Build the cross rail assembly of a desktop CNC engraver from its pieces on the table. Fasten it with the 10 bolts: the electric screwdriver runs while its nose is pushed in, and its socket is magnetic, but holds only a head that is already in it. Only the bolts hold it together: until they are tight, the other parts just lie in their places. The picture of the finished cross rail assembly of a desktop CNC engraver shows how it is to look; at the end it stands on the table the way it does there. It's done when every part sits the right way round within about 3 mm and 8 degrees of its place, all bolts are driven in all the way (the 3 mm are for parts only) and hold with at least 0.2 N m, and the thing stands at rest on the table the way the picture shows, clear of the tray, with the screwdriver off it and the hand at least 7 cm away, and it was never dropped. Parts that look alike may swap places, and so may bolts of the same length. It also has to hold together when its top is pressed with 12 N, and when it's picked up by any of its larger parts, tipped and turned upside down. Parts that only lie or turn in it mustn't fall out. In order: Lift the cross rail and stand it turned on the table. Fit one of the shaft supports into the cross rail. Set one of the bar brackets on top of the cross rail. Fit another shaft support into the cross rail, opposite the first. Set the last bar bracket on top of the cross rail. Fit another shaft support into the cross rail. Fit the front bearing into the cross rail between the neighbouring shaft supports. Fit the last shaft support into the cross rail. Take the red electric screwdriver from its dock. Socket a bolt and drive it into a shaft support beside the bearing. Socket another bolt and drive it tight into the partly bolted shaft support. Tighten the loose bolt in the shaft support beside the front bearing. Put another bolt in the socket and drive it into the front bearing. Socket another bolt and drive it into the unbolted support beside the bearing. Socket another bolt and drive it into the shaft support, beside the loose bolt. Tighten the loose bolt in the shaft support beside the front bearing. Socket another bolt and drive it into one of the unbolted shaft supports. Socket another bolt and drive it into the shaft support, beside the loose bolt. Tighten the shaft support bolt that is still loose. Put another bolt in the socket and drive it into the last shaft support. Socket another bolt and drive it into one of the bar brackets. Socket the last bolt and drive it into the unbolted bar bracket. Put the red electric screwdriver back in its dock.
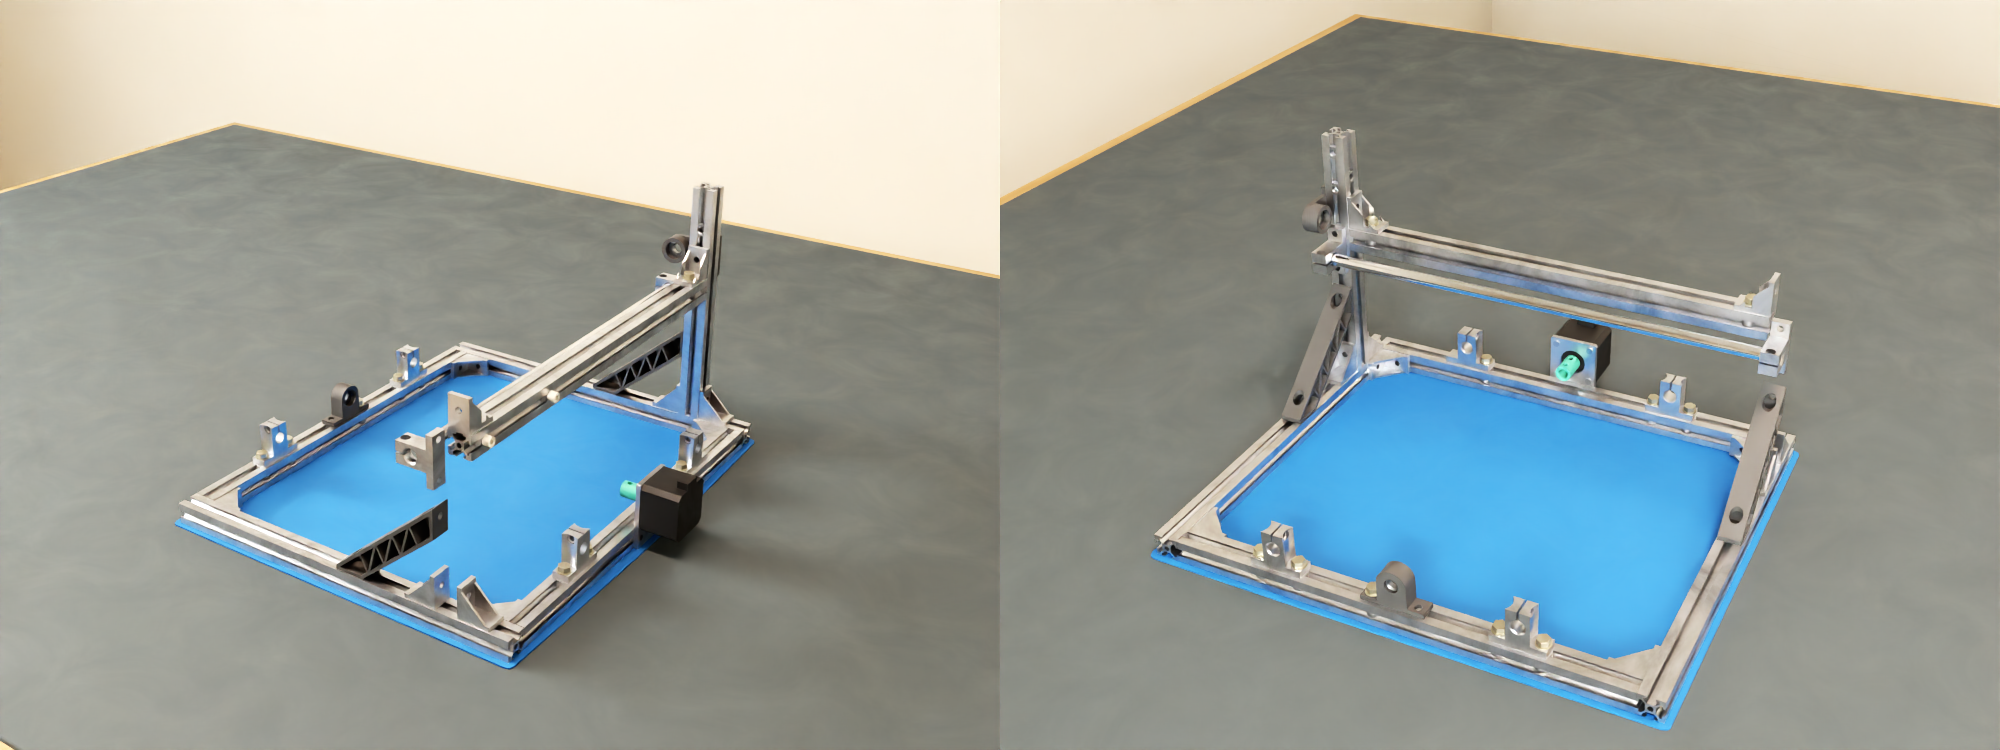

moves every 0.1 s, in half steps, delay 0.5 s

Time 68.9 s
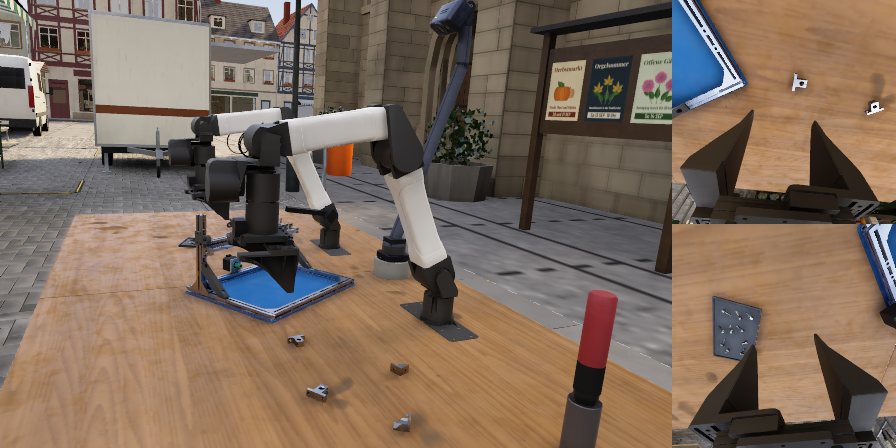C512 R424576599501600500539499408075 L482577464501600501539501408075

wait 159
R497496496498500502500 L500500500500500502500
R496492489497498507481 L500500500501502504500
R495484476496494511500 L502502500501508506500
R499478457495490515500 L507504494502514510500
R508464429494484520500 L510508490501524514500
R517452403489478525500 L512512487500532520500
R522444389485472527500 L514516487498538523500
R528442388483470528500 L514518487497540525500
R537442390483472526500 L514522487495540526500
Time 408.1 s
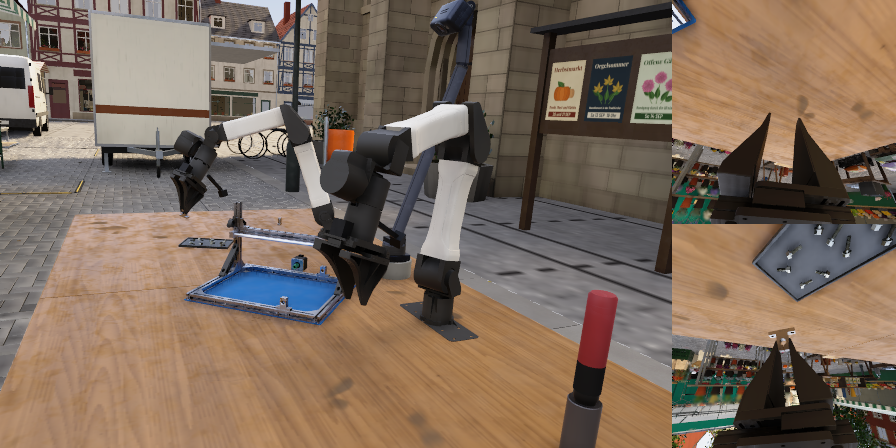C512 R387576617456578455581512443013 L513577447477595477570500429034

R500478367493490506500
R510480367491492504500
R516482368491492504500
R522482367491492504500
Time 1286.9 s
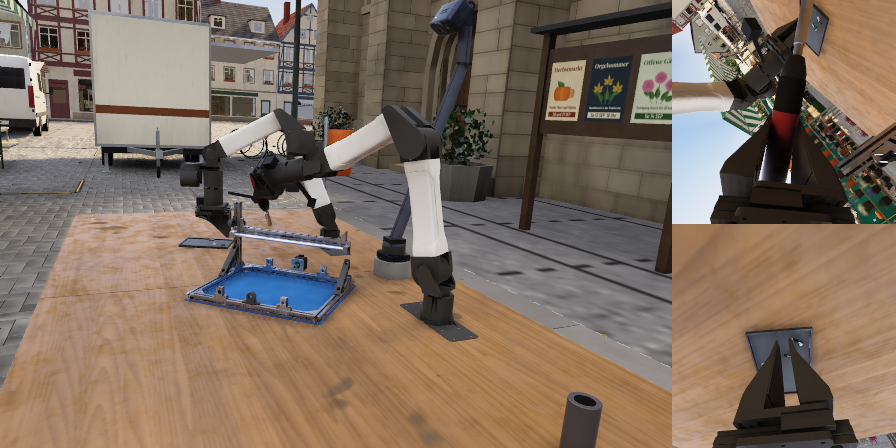C512 R422596622497600499496499400013 L450552581419524553474567430031

R494496499498548502500
R492496500498546502500
R492496500498546502500
R489496498498546502500
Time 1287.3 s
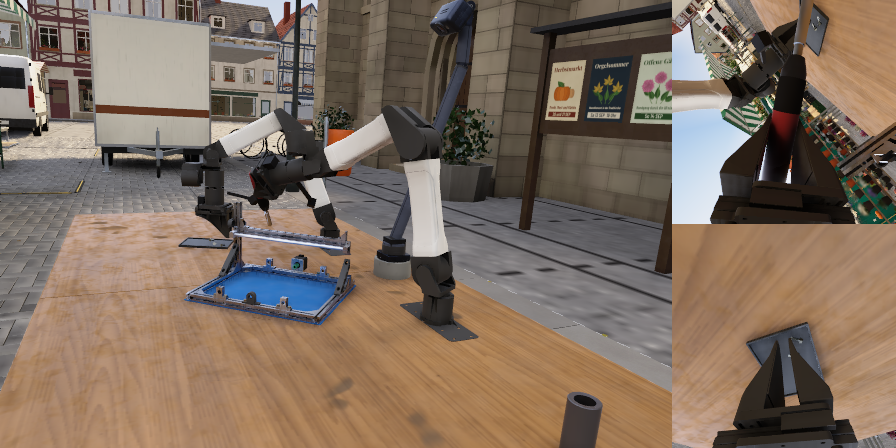C512 R422596621497600499474498404013 L450552581419524553474567430031

R490496500498546502500
R488496500498546502500
R488496502498546502500
R489494504498548502500
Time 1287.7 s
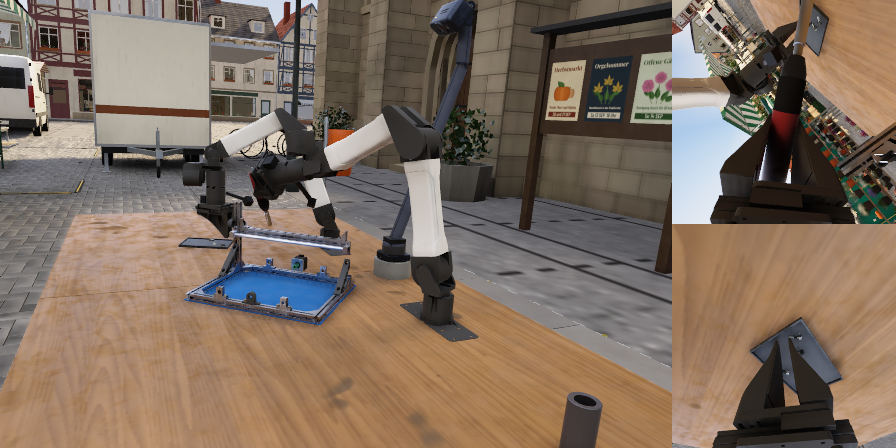C512 R421596621497600499446498416013 L450552581419524553474567430031

R487494505498548502500
R485494505498546502500
R484496503498546502500
R485494505498546502500
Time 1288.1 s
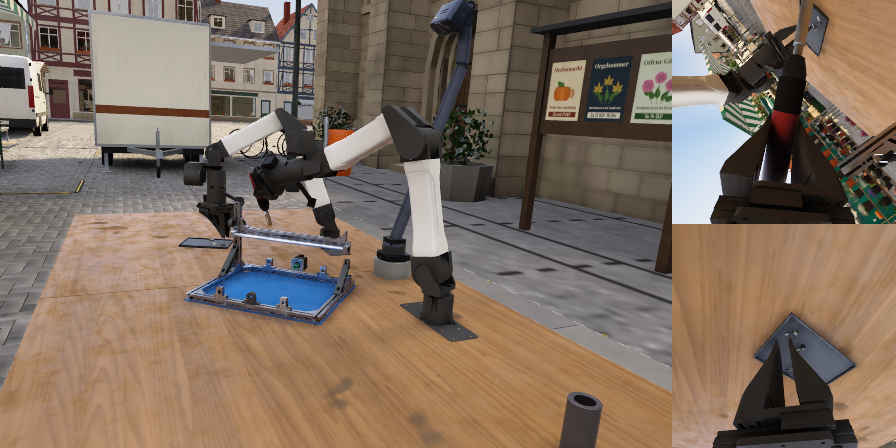C512 R420596620497600499428497431013 L450552581419524553474567430031

R485494507498546502500
R486496509498546502500
R486496511498546502500
R484496511498546502500
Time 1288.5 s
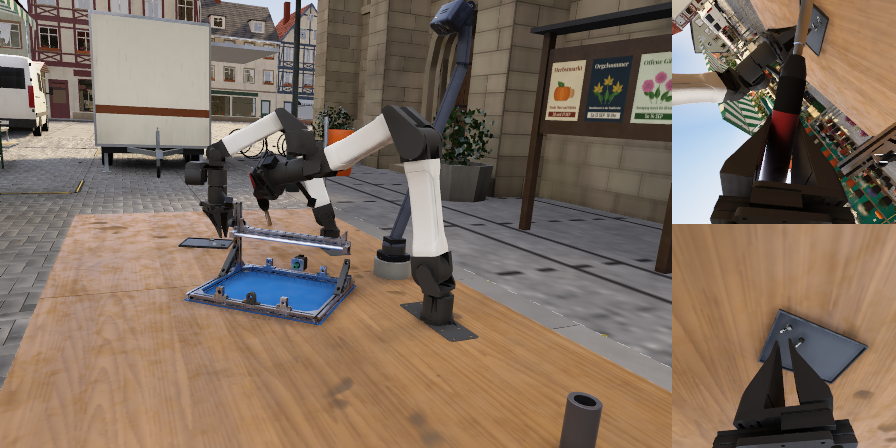C512 R418595621497600499411497455013 L450552581419524553474567430031

R484494511498546502500
R486492511498546502500
R486492511498540502500
R488494511498534502500
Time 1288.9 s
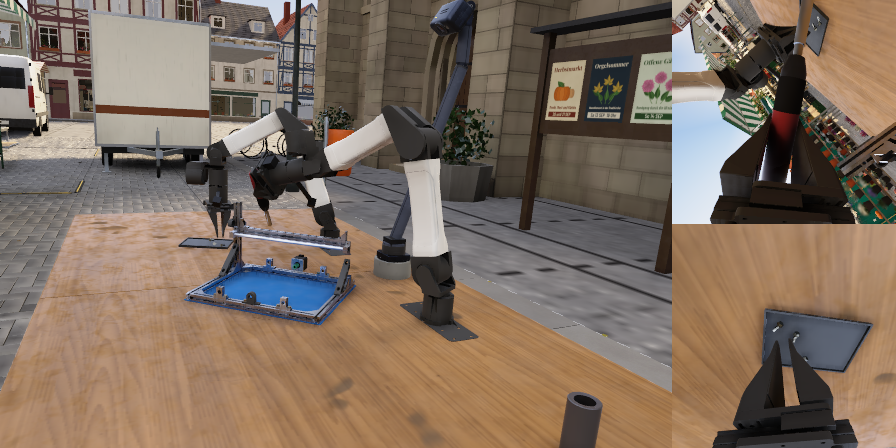C512 R415595621497600500402497481013 L450552581419524553474567430031

R492494510500524502500
hold
hold
hold
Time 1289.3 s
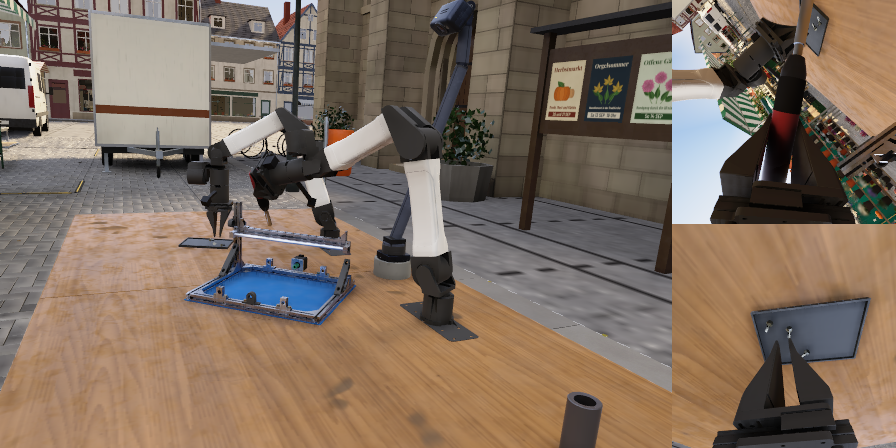C512 R413595623497600500400497507013 L450552581419524553474567430031

hold
hold
hold
hold
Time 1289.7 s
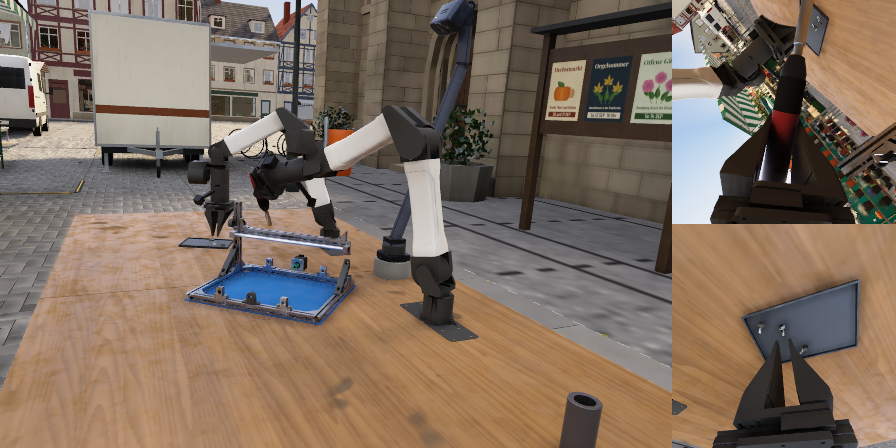C512 R411595624497600500402497519013 L450552581419524553474567430031

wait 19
R500502502
R502514502500502500500
R504526499500502498500
R505534495500500498500
R505540495
R505540495
R505532497
R503522495
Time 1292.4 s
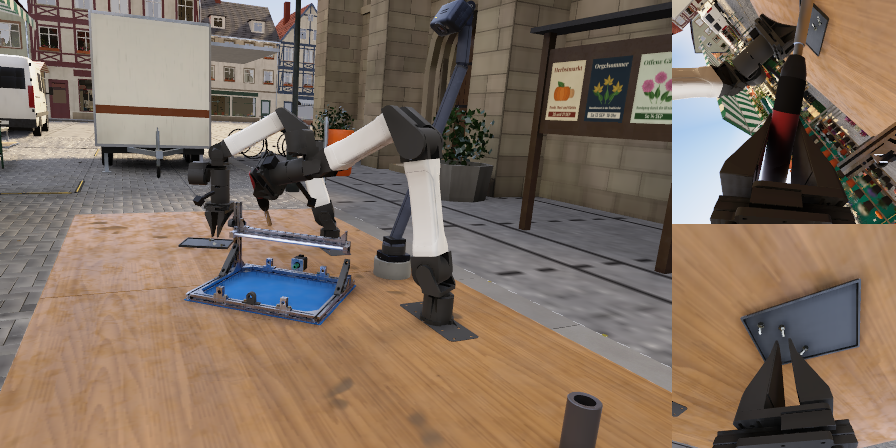C512 R412597624497600500402497519013 L450552581419524553474567430031

R503516495
hold
R504512497500500498487
hold
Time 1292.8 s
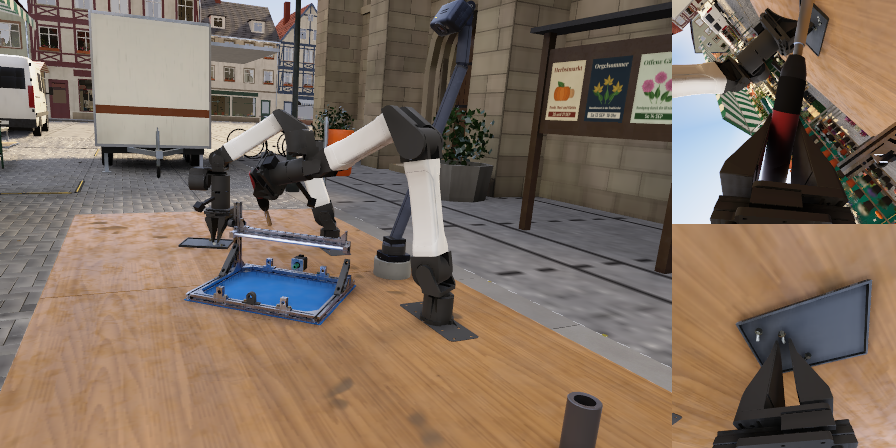C512 R412601623497600500402497519013 L450552581419524553474567430031

hold
hold
hold
hold
hold
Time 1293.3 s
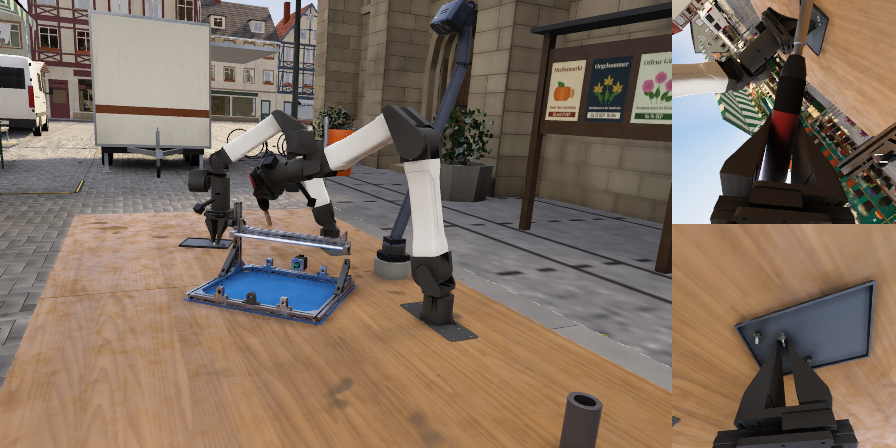C512 R412602623496600500402497519003 L450552581419524553474567430031

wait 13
R500506498
R496496501500500500500
R496486499500500502500
R494476499
R494466501499500504500
R496460503497500505500
R508466500494498501500
R520478500491496498500
R535490499486494493500
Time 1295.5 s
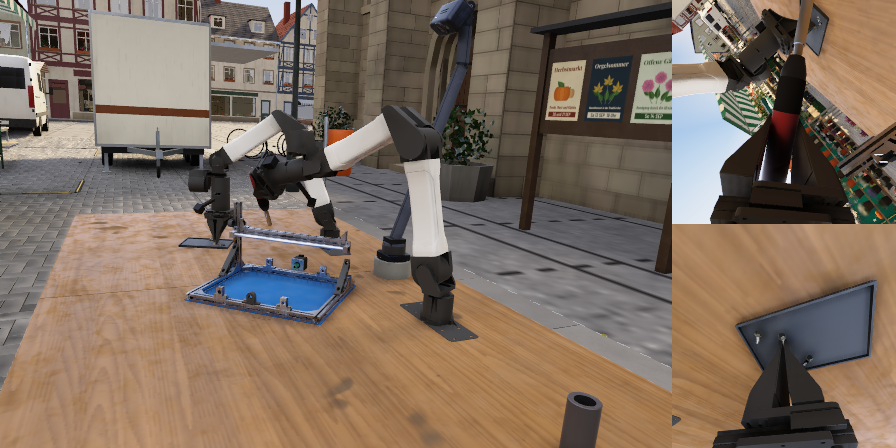C512 R412601623497600500402497519002 L450552581419524553474567430031

R546498497480494492500
R564506495473492487500
R578506490466490484500
R585502487460490486500
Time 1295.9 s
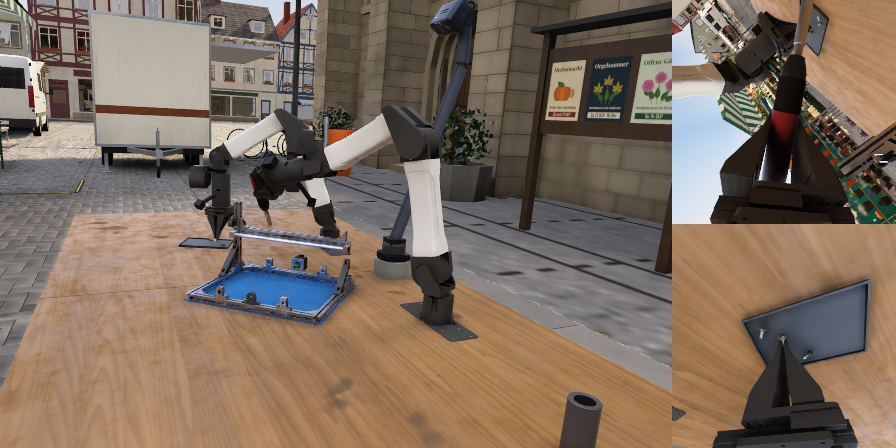C512 R413598624498600498402499519002 L450552581419524553474567430031

R586496483457492488500
R582490479456494493500
R579484476454496495500
R574478473453500499500
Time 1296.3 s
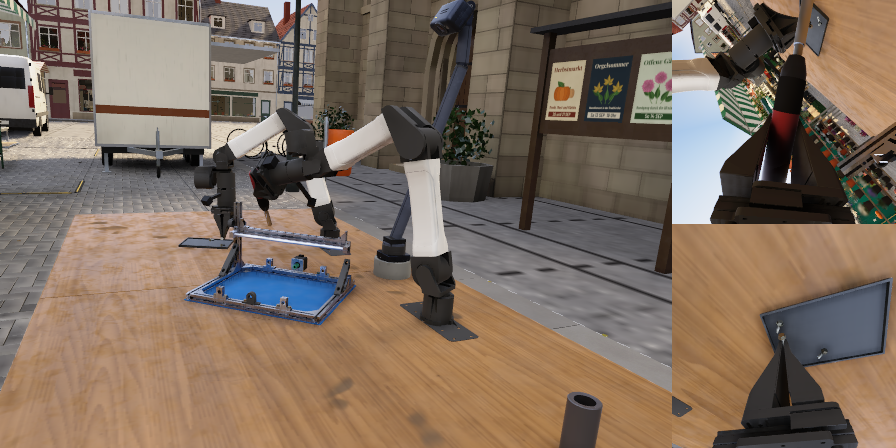C512 R421598623504599486401506514002 L450552581419524553474567430031

R570474474453502501500
R568472472454504503500
R566470472456506503500
R561468469456510505500
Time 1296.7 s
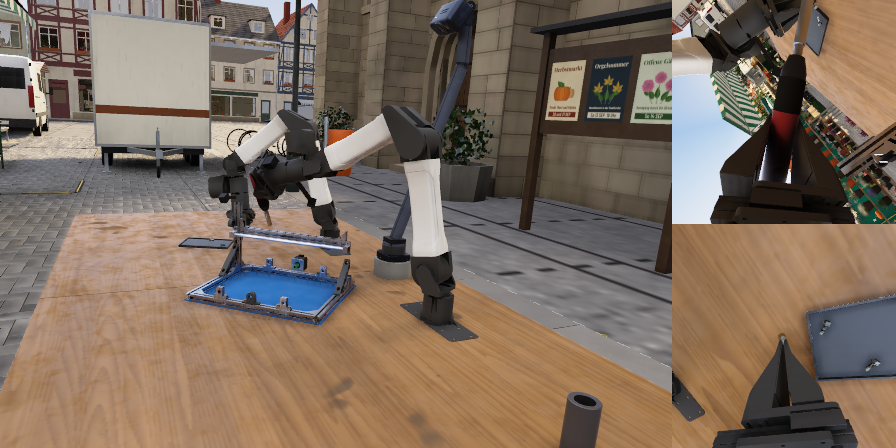C512 R435598621512592463402516507002 L450552581419524553474567430031

R557468468456514505500
R547466468462514506500
R535466470471512506500
R519466474480508504500
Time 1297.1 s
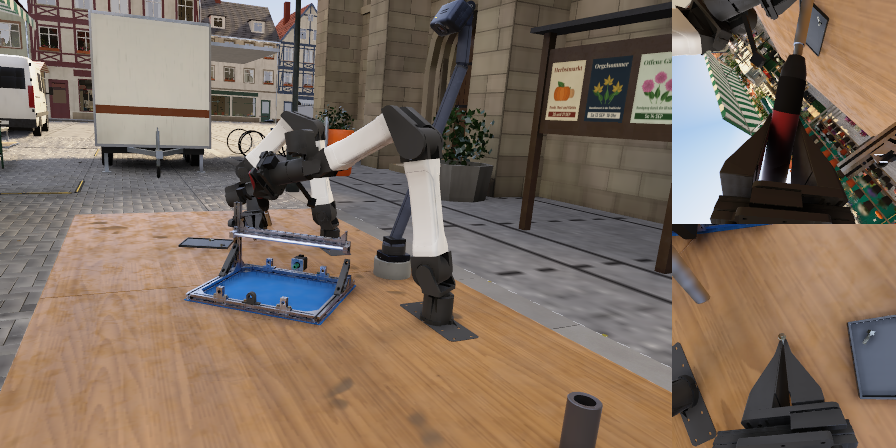C512 R447595616512579440402517503002 L450552581419524553474567430031

R510470478
R503478485
hold
hold
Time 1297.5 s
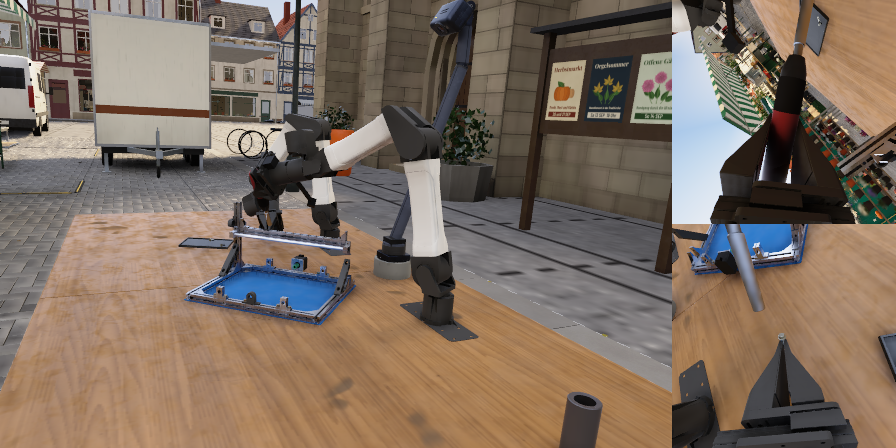C512 R456590611506563423401516505002 L450552581419524553474567430031

hold
hold
hold
hold
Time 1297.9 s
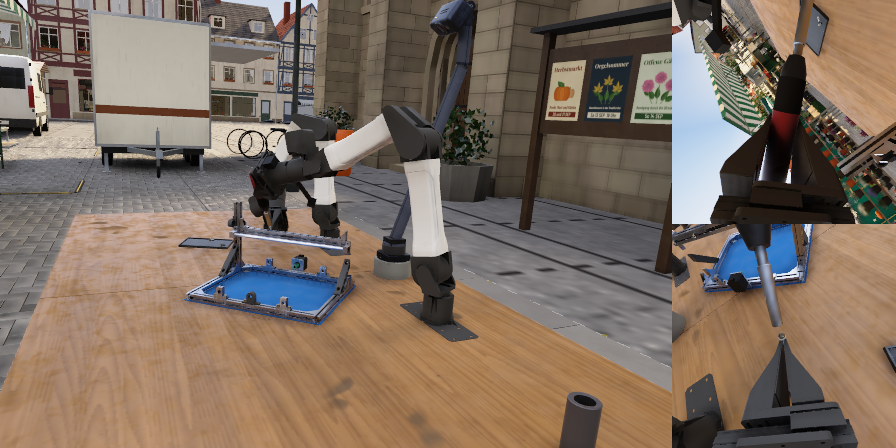C512 R457586609503559419401515507002 L450552581419524553474567430031

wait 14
R505494493
R504492491497502496500 L489418508
R502488489
R496486493498502500500 L490418510
R496486493 L492420510
R494484493496500501500 L491426508516500519500
R496486491 L492428510516502519500
R498490490496502501500 L495428513518504517500
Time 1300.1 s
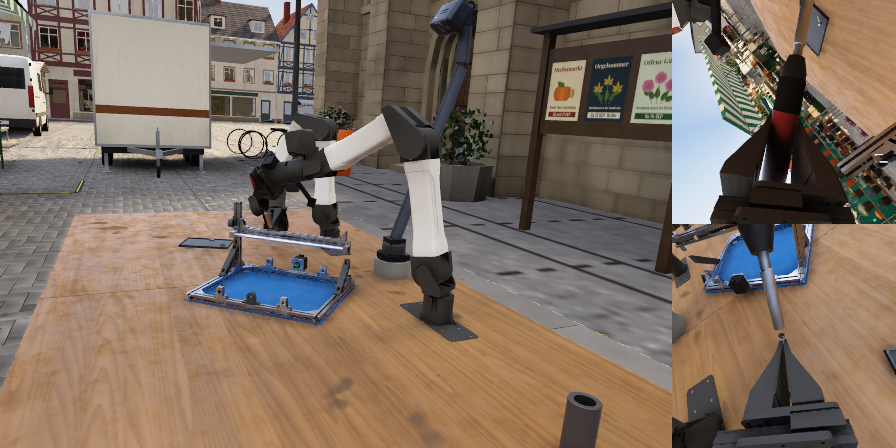C512 R457585608503559419401515507002 L450552581419524553474567430031

R500494490496502501500 L498426519520504516500
L498424521520506518500
R502492489 L498424521
R502490489494502499500 L500426522522506516500
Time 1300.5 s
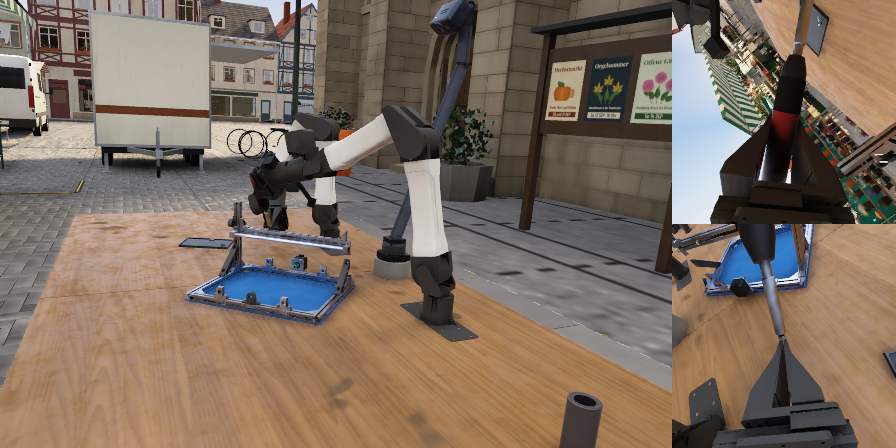C512 R457584607503558418401515507002 L450552582419524553474566430031

R502488491496500499500 L503432524519506514500
R500484492502500500500 L503438524519508513500
R500482492508500498500 L503440524
R498482492510498500500 L503440524
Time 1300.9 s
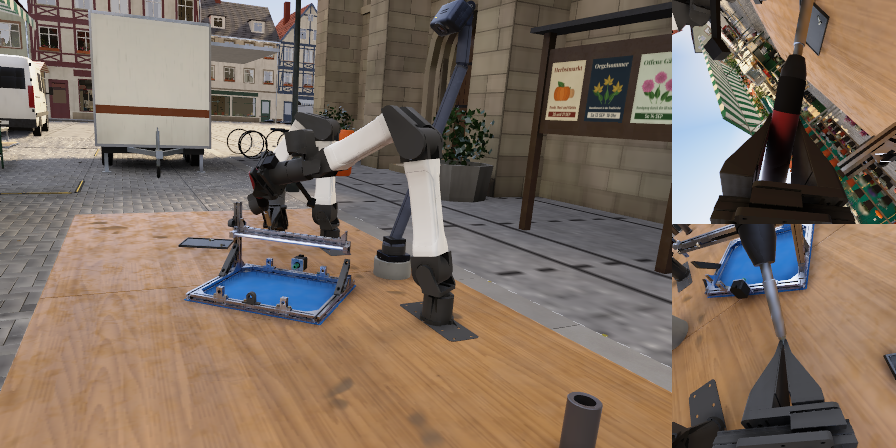C512 R457584606503558419401515507002 L450552582419524553474566430031

R498482492510498500500
R498482492510498500500
R498482492510498500500
R498482492510498500500
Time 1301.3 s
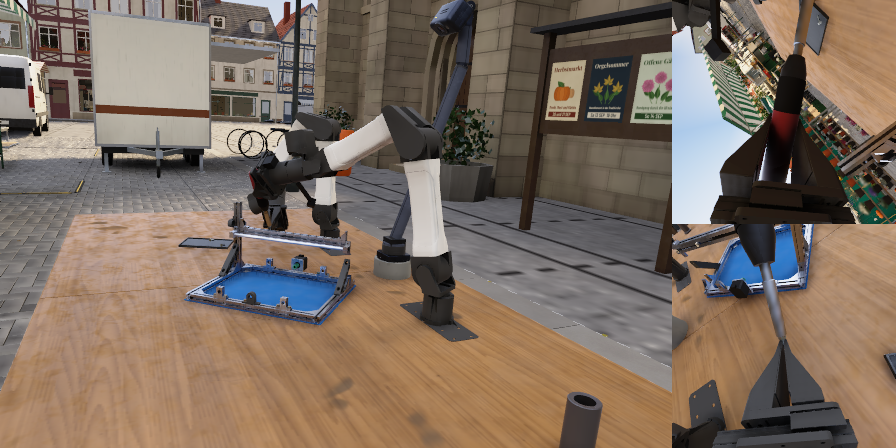C512 R457584606503560420402516508002 L450552582419524553474566430031

R498482492506500499500
R498482492502500500500
hold
hold
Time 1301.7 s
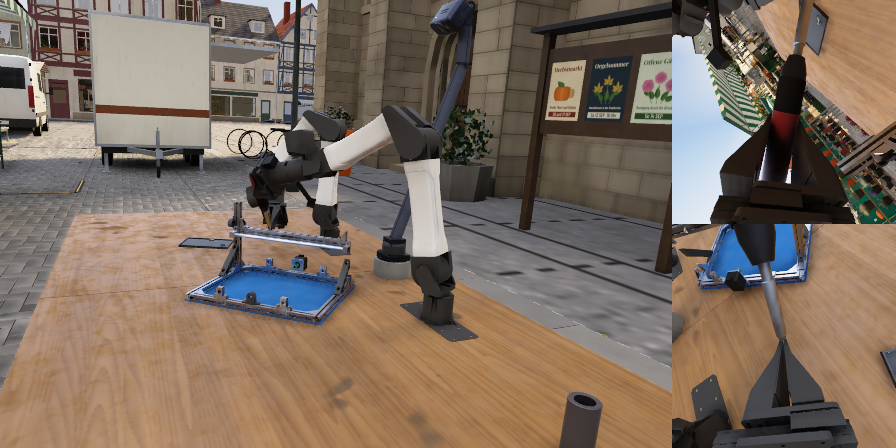C512 R457584606504568427401514508002 L450552582419524553474566430031

hold
hold
hold
hold
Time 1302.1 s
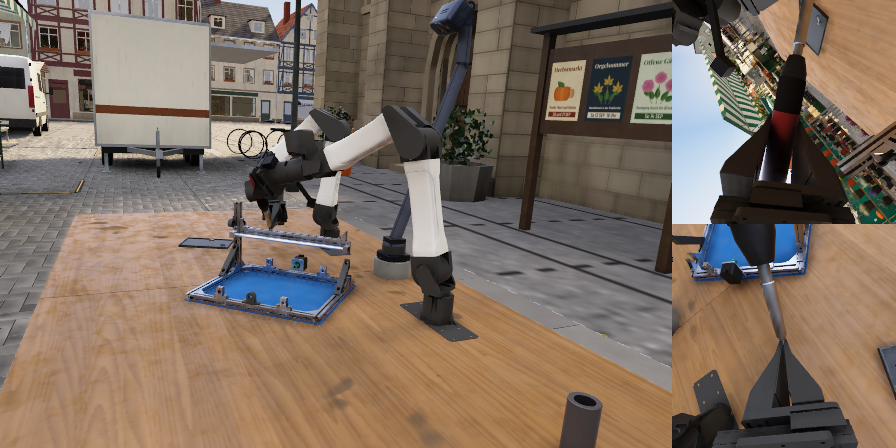C512 R457584607505573432401514508002 L450552582419524553474566430031

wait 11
R498482490 L507448525517508511500
R497478486488502500500 L511468524511510506500
R494470483482504502500 L521494524504512499500
R493458477476506503500 L537526529498518490500
R490446469468508502500 L552554534494522481500
R487436466464510503500 L566580536489526474500
R487432466462510504500 L571590537488526470500
R488440470466510505500 L562576532491524475500
R489450476473508506500 L547554529494520483500
R488462480478506504500 L534528528498516490500
R491472486484504503500 L523502524502512498500
R494482491490504502500 L514474518507508505500
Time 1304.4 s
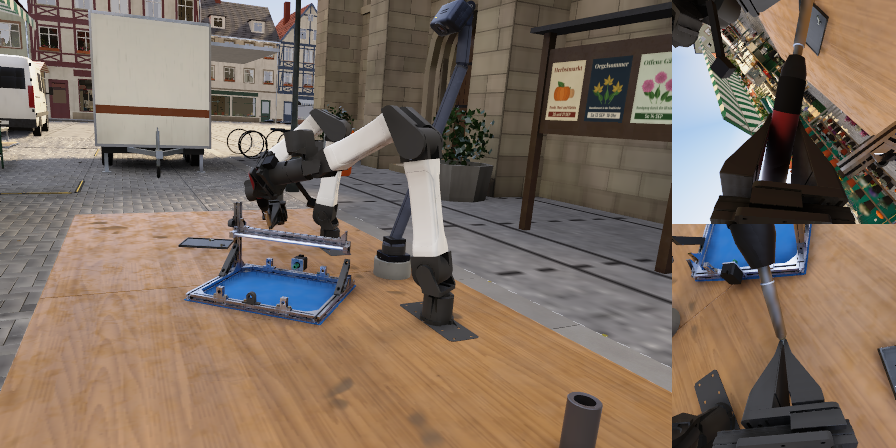C512 R457583606505572431401515508002 L451553582420525554473566430031

R495490495494502501500 L507452513510506510500
R497492495 L505448513513506512500
hold
hold
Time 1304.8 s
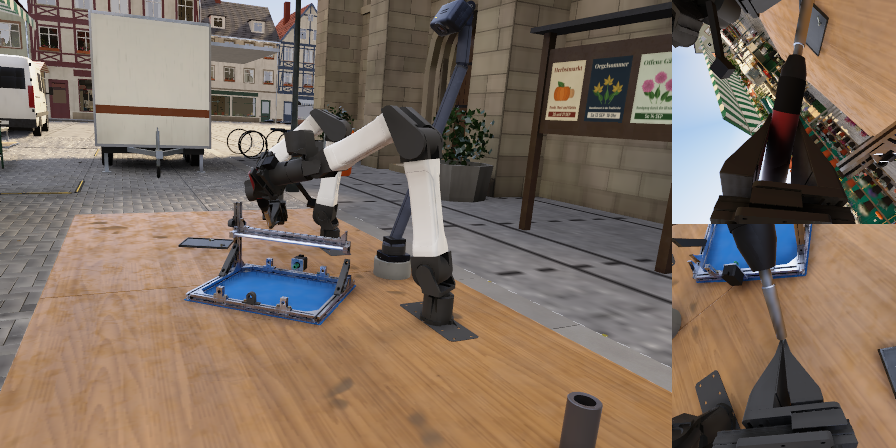C512 R457583606505572431401514508001 L450552582419524554473566430031

R497492495494502501500
hold
hold
hold
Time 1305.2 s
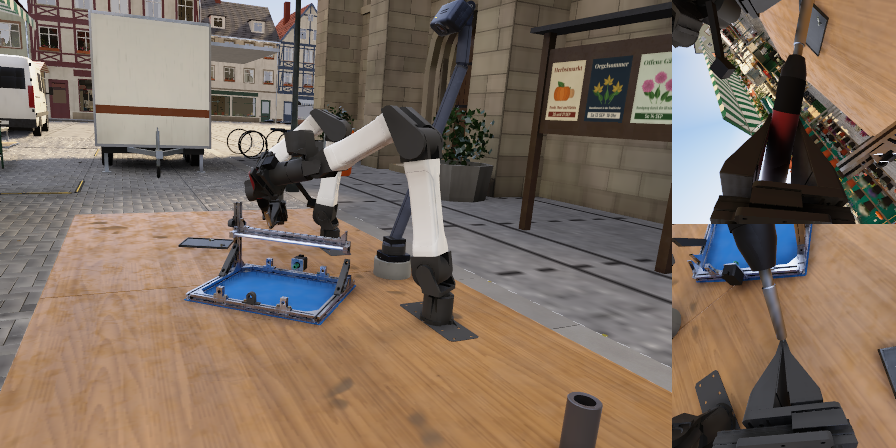C512 R457583606505572431401514508001 L450552582419524554474566430031

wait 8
R495492495496502503514 L505446513
R495496497498500502512 L500434510513502516500
R498500500500500502500 L493420507516500519500
L491416506518500521500
R498500500
hold
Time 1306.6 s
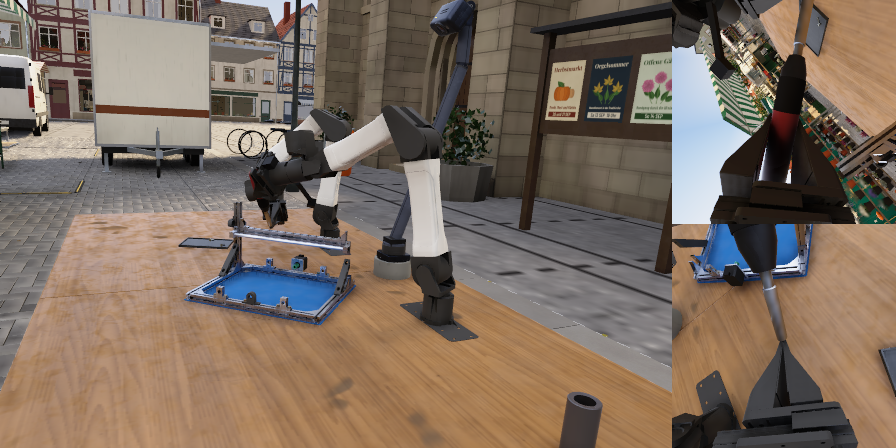C512 R457583606505572431401515508001 L450552582419524554474566430031

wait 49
L493414507
L493406506519500523500
R498500498500500500500 L493396504
L491390496
L492382489517500525500
L490376480515498525500
L489378476511494526500
R498500498500498502500 L500396480505494525500
R497500496501496504500 L511418485497492525500
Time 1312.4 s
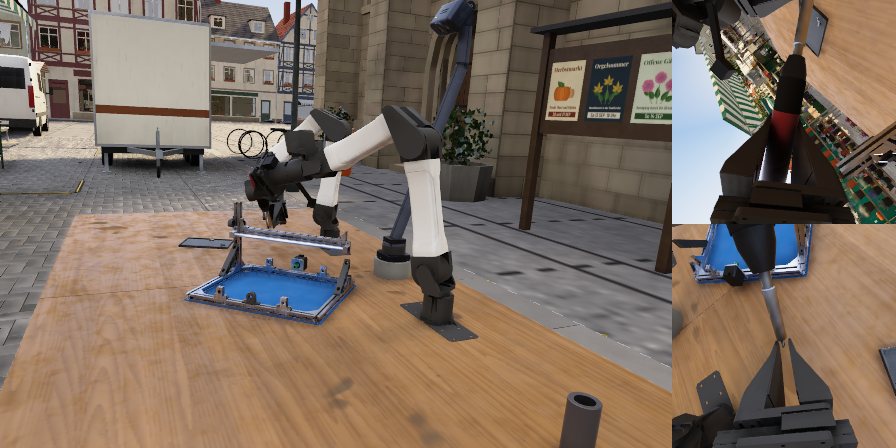C512 R457583606505572431401515508013 L450552581419525553474566430031

R495502495502490508500 L516428480489490525500
R492504491504484511500 L525436474482488524500
R491506487506476517500 L530440467476486521500
R492506481505468524500 L532442459471486520500
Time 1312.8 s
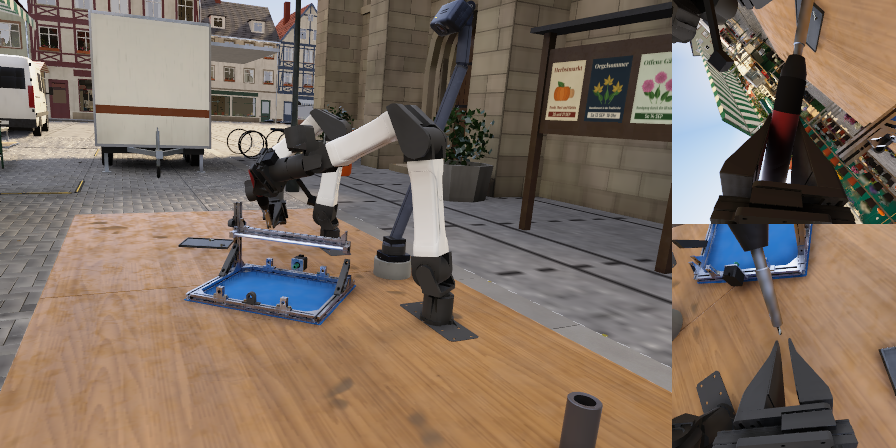C512 R457583606505572431401515508013 L450549577418526551475563427031

R493508477505464525500 L531444453469486520500
R495510475505462525500 L530444449469486520500
R494512473505462525500 L529442451471486520500
R494512473504460528500 L527440454473488520500
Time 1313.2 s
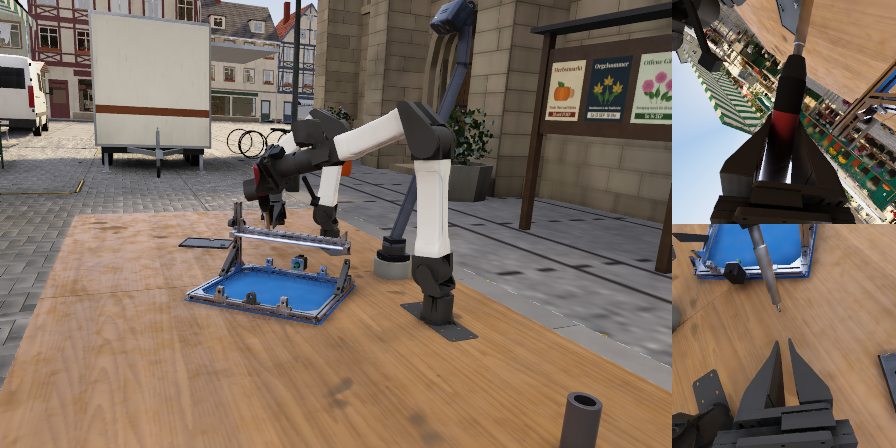C512 R457583604507573432401510501013 L454549572414531541477548415031

R494512471504460528500 L521444463481490518500
R492512471504460528500 L511454473489492518500
R492512469503460526500 L493468487497492517500
R491512467501460526500 L481482496
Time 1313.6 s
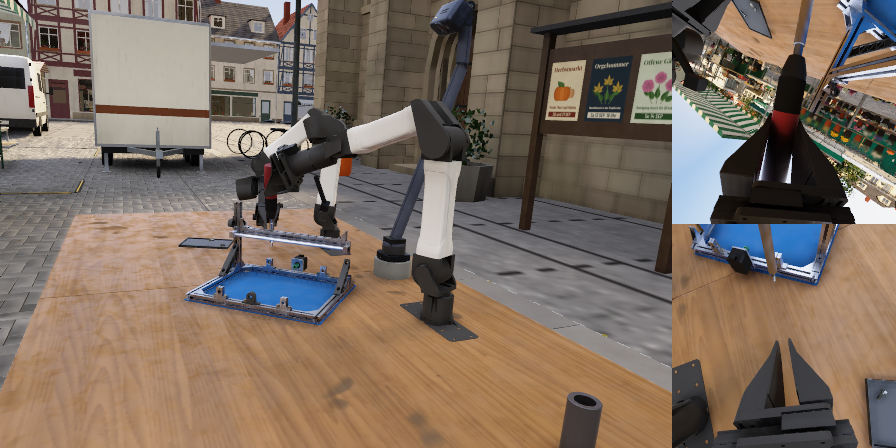C512 R456585600511575435402497480013 L461550562411538526482523404031

R495512466501460526500 L476482505
R497510466499460527500 L478480511513498516500
R499510464499460527500 L478476511
R500510459499462527500 L480472510
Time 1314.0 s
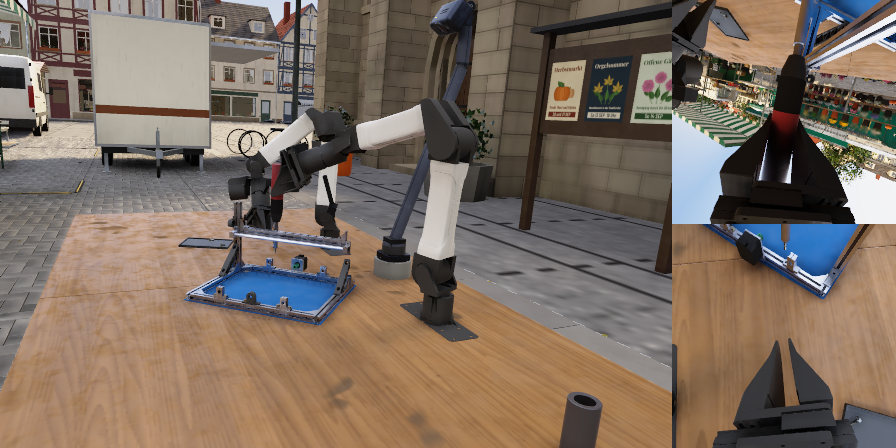C512 R456587595513578439411483458013 L464551556410541516486507401031

R500510459499462527500
R500510459497460527500
R498510460497460525500
R499510457495460526500
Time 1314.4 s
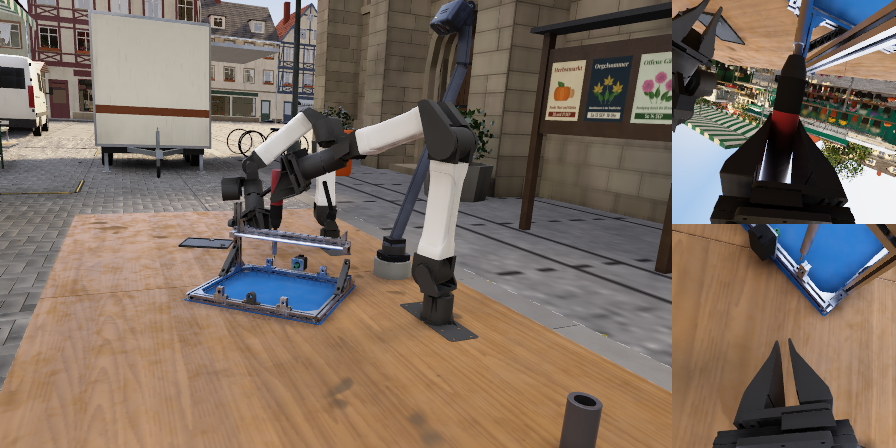C512 R456588589516580442426470440013 L463554556410540516486507401031

R501510455495462526500
R503510453495460526500
R505510452495462526500
R505508454495462526500
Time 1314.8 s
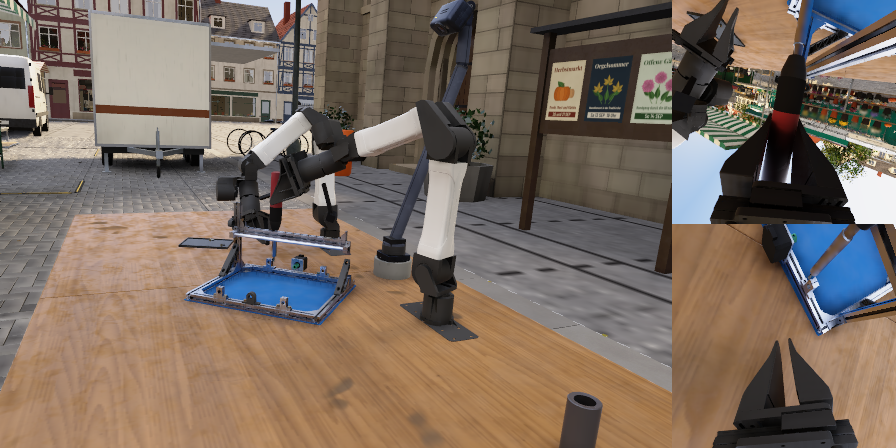C512 R457590582517581444446460426013 L463555556410540516486507401031

R506508460494468522500
R503508467495474517500
R502506477497484513500
R497504486500490508500
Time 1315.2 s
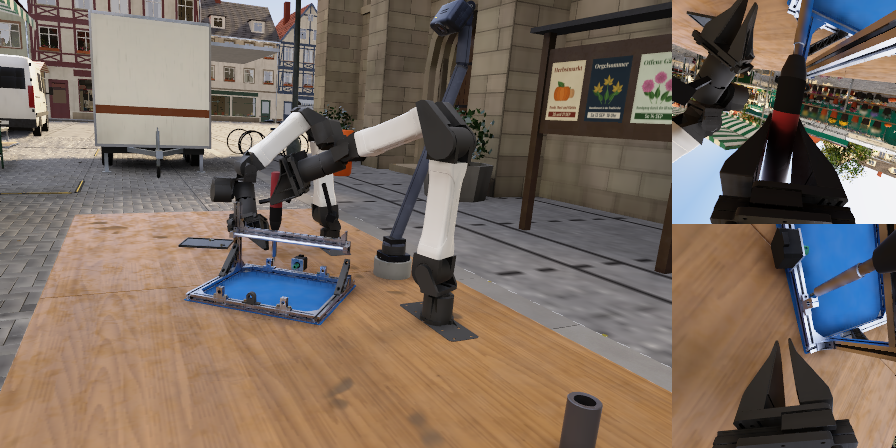C512 R458591574518581445470451418013 L463555556410540516486507401031

hold
hold
hold
hold
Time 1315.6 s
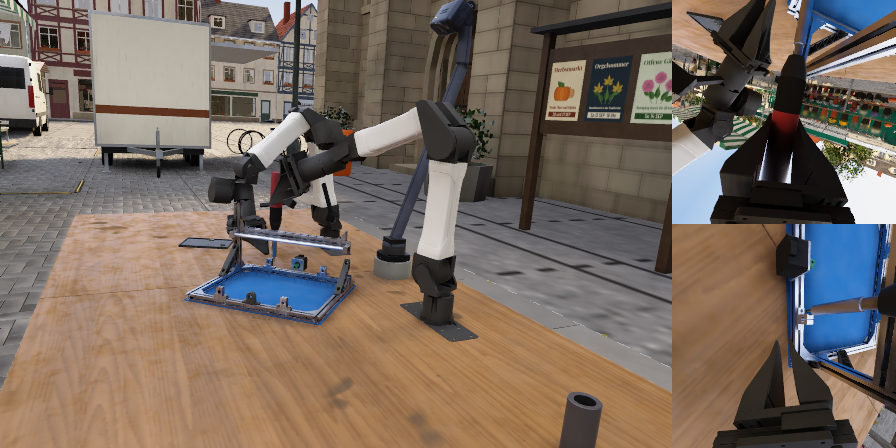C512 R460592569519582445487447416013 L463555556410540516486507401031

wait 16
R495500497
R498500498500500502500 L481460508
R498500500500500500500 L480462510511498514500
L480466510511498512500
L480468510
L480468510511498512500
L482466510
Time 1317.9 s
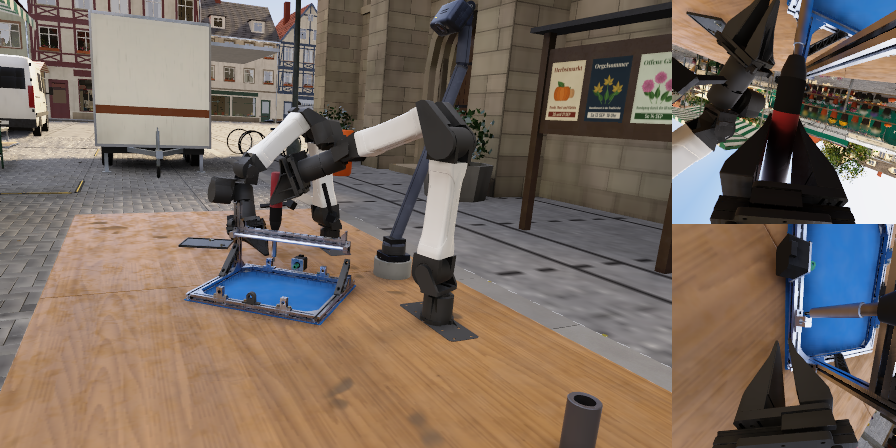C512 R460592568519582446489447416013 L463555556410540516486507401031

hold
hold
hold
hold
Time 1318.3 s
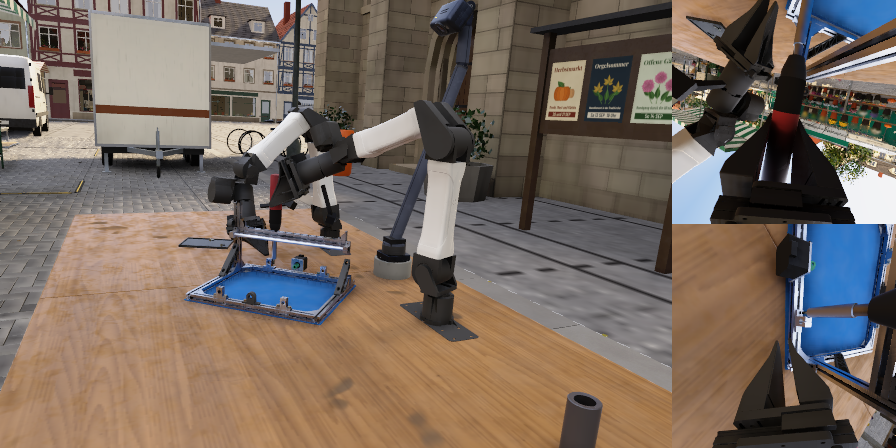C512 R460592568519582446489447416013 L463557556410542515486506401031

hold
hold
hold
hold
hold
hold
hold
hold
hold
hold
hold
hold
hold
hold
hold
hold
L482460510
L482456510
L484454509
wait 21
L484452509515498515500
L484446509
L486444509516496517500
hold
hold
hold
hold
hold
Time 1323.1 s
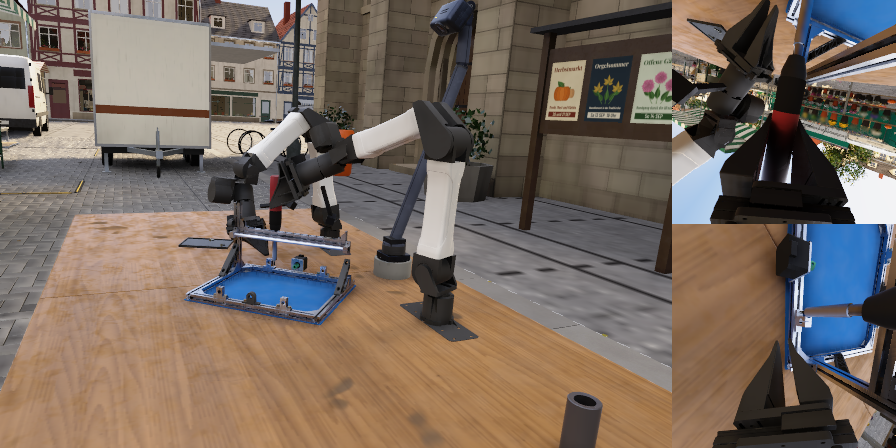C512 R460592568519582446489447416013 L463557557411542515486506401031

hold
hold
hold
hold
hold
hold
hold
hold
hold
hold
hold
hold
hold
hold
hold
hold
L483442506
L482442504514496518500
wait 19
L482442504
hold
hold
L482442504
hold
hold
hold
hold
hold
hold
hold
hold
hold
hold
hold
hold
hold
hold
hold
hold
hold
hold
L483446506
L482456510511498514500
L480464512
L480470512509498513500
L478472513
hold
hold
